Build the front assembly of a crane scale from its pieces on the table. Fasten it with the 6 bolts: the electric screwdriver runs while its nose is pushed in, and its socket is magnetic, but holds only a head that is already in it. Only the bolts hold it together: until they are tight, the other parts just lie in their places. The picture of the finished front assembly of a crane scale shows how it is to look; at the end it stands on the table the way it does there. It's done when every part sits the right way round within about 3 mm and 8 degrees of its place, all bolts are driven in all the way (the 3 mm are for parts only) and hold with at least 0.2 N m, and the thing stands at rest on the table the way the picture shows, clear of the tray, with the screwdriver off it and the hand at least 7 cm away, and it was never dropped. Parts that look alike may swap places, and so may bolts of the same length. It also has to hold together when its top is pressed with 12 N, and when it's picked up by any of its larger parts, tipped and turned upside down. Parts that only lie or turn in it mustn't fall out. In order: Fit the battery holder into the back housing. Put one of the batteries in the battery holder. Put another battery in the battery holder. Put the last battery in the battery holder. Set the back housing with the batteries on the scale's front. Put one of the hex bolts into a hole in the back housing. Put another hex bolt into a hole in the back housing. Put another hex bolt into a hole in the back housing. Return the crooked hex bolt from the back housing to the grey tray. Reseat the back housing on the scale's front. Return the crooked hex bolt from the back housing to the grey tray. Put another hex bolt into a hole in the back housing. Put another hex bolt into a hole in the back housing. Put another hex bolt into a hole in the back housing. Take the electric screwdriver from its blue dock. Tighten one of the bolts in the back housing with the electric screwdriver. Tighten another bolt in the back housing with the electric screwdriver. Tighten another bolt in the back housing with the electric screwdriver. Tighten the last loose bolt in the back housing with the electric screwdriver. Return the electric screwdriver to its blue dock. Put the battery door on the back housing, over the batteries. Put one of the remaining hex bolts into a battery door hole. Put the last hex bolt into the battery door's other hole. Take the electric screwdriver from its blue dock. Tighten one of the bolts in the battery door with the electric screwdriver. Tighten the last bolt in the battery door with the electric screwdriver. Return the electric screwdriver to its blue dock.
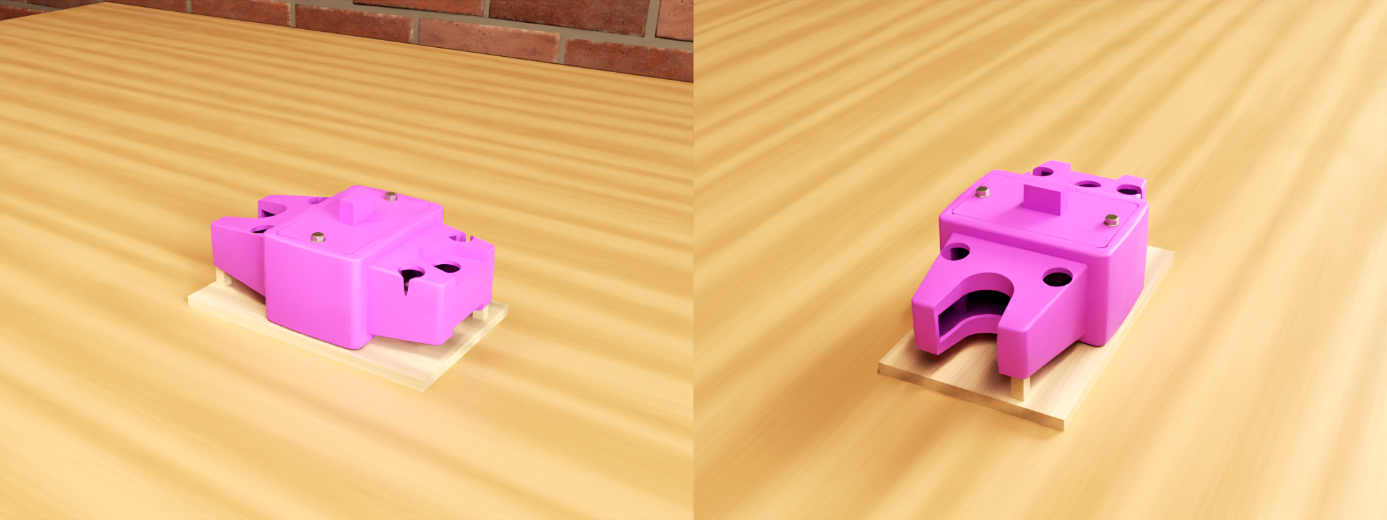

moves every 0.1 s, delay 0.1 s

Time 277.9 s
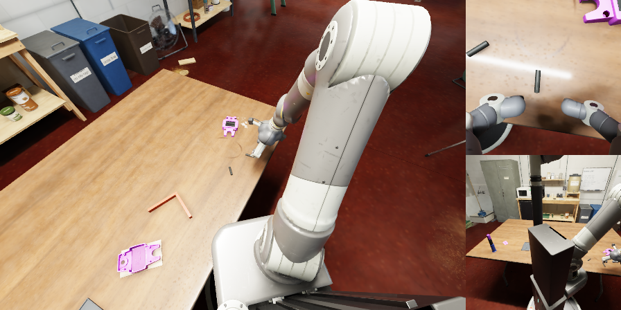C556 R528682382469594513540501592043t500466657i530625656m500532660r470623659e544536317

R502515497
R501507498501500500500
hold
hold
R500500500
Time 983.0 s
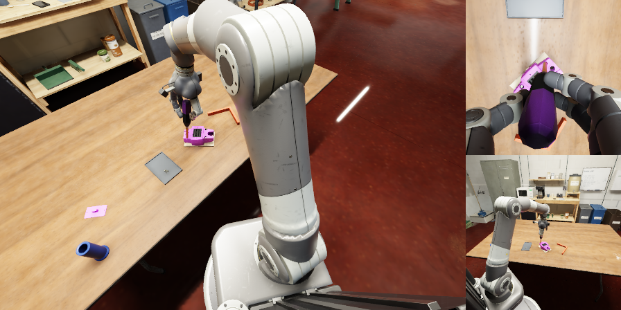C556 R453634394490599501430492571022t500474675i530509675m500519676r470600675e506535311

R491499500500500494500
R491499499500500495500
R492500500500500495500
R493500500500500495500
R493500499500500496500
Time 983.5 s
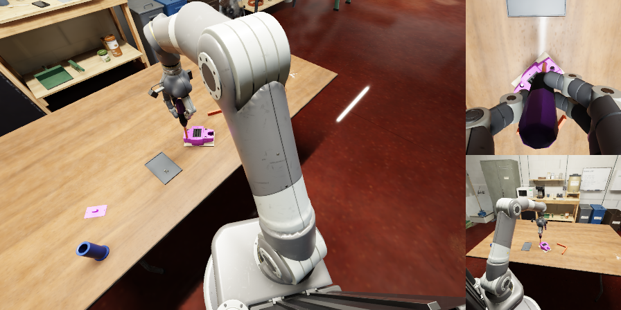C556 R449634394501600501430500571022t500474675i530509675m500519676r470600675e500539313

R493500499501500496500
R496500500
hold
hold
R500500500
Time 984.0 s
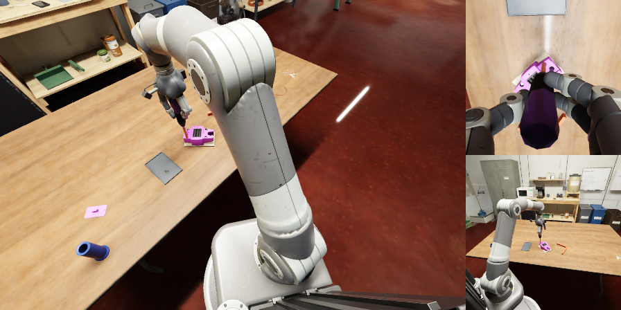C556 R447634394505600502430503571022t500474675i530509675m500519676r470600675e498540313

hold
hold
hold
hold
hold
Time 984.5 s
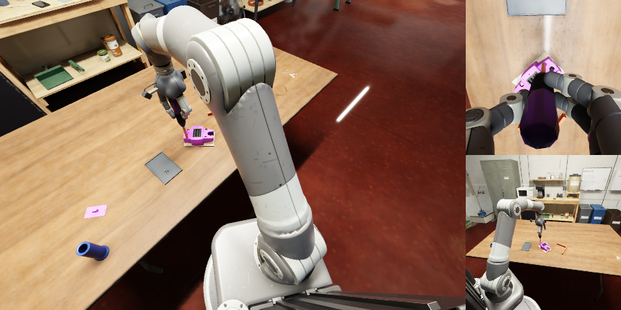C556 R447634394505600502430503571022t500474675i530509675m500519676r470600675e498540313

hold
hold
hold
hold
hold
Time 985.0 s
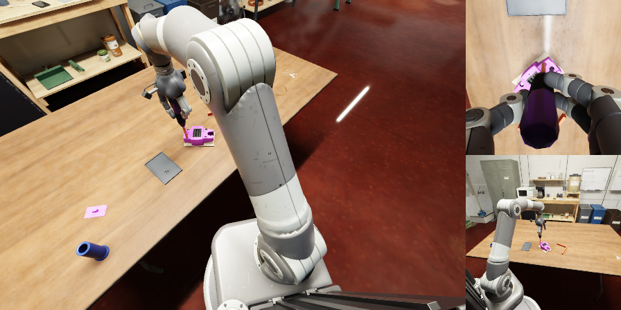C556 R447634394505600502430503571022t500474675i530509675m500519676r470600675e498540313

hold
hold
hold
hold
hold
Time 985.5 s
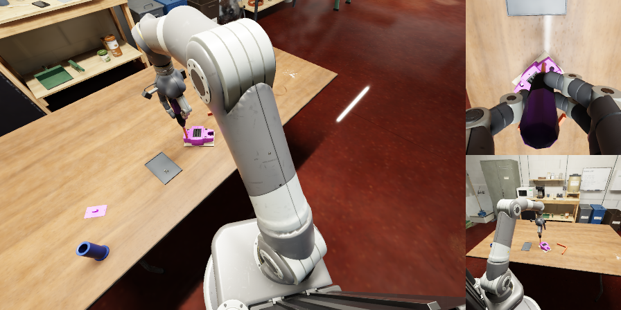C556 R447634394505600502430503571022t500474675i530509675m500519676r470600675e498540313

R500501500
R500503500
R500505500
R500505500
R500505500
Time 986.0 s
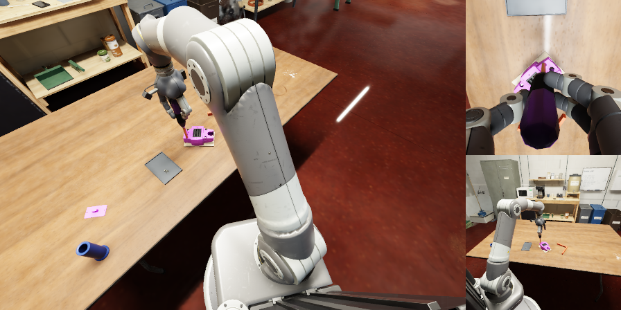C556 R446634394505600502430502571022t500474675i530509675m500519676r470600675e498540313

R500505500
R500505500
R501505500
R501505500
R500505501
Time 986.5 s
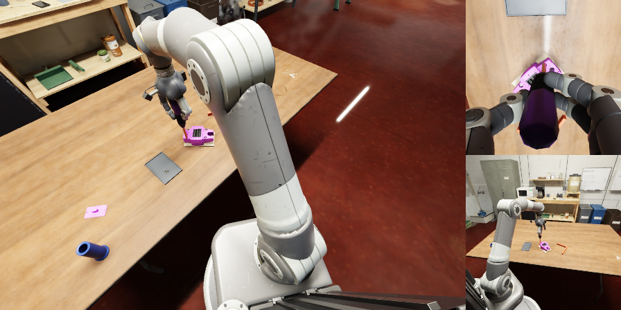C556 R447635394505600502430502571022t500474675i530509675m500519676r470600675e498540313

R500505501
R500505500i500495498
hold
hold
hold
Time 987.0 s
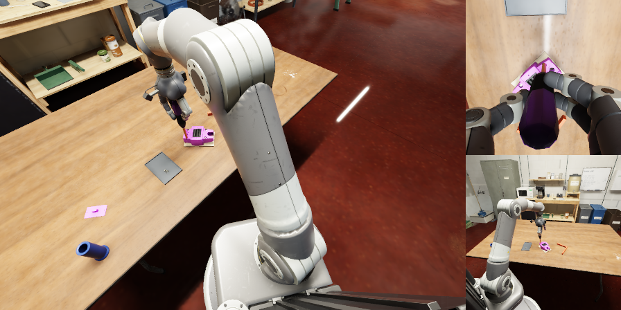C556 R446636394505600502430502571022t500474675i530509675m500519676r470600675e498540314

hold
hold
hold
hold
hold
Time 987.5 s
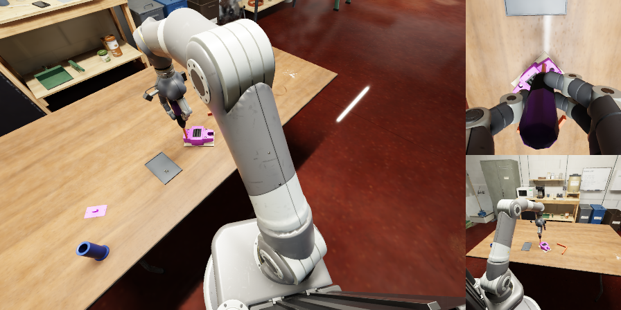C556 R446636394505600502430502571022t500474675i530509675m500519676r470600675e498540314

hold
hold
hold
hold
hold
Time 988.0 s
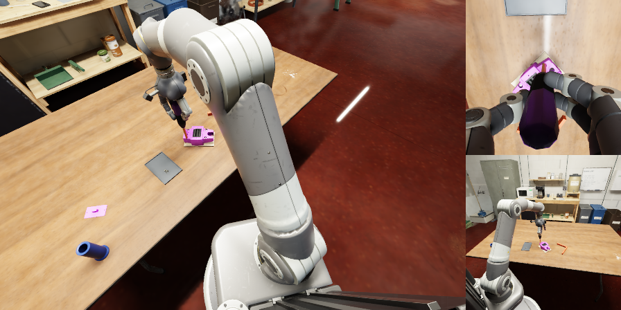C556 R446636394505600502430502571022t500474675i530509675m500519676r470600675e498540314

hold
hold
hold
hold
hold
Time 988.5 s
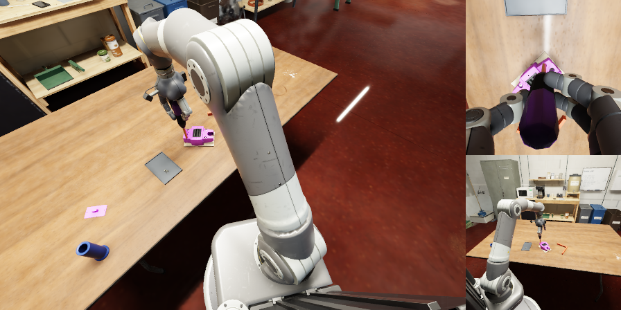C556 R446636394505600502430502571022t500474675i530509675m500519676r470600675e498540314

hold
R500505500501500500500
R500507500505500502500
R500508500507500502500
R500509500504500501500
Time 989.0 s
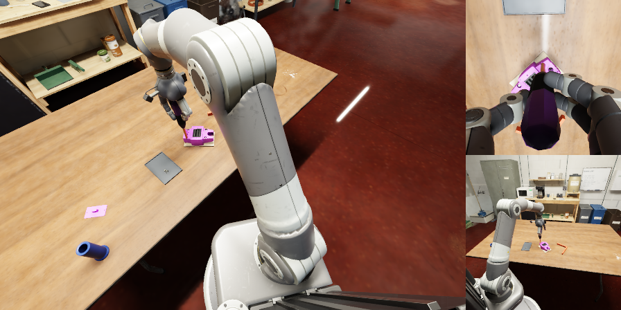C556 R446636394503600505430499571022t500474674i530509675m500519676r470600675e499539312

Ri500494498
R500510501
Rt500521492i500489495m500478493
R501510501
R501511501t500521491m500477492
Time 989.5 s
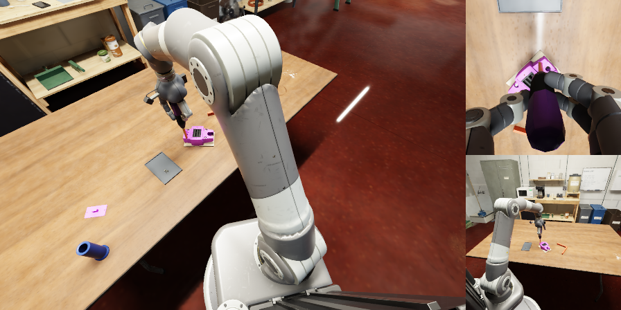C556 R446637394502600508430496571022t500475674i530510675m500520677r470600675e499538311

hold
hold
hold
hold
R501511500
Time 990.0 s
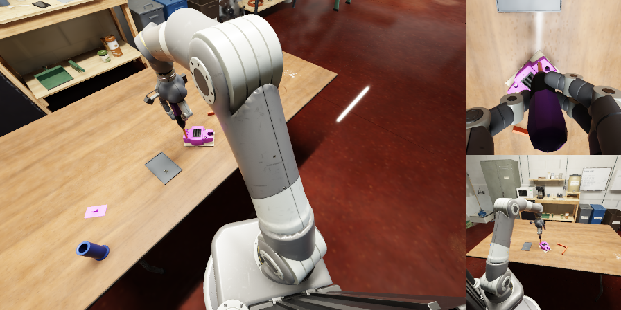C556 R446637394502600509430495571022t500476673i530510674m500521677r470600675e499538311

hold
hold
hold
hold
hold
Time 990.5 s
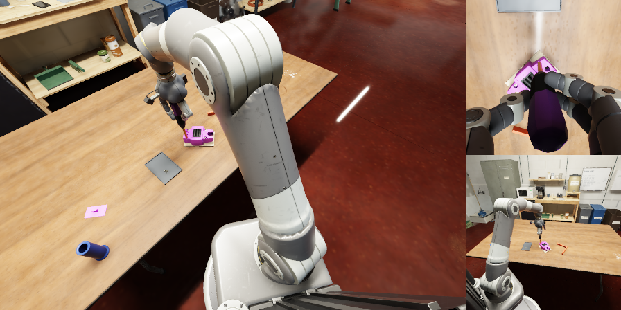C556 R446637394501600509430495571022t500476673i530510674m500521677r470600675e499538311

hold
hold
Re505502507
hold
hold
